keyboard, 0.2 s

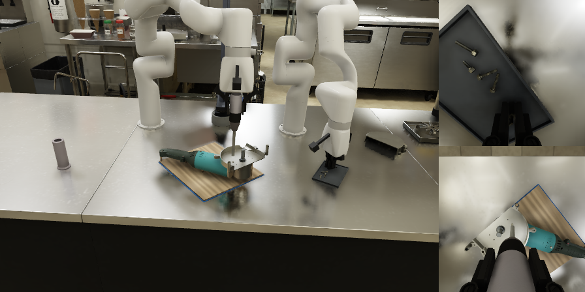R 60 390 967, 0 98 -18, -100 1 5, 38. L 433 644 1066, 0 100 0, -38 0 93, 6. Camera 674, 1 48 88, 100 -3 0

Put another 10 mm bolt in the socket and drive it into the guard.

R> x38 L> r5 s2 q1 x6
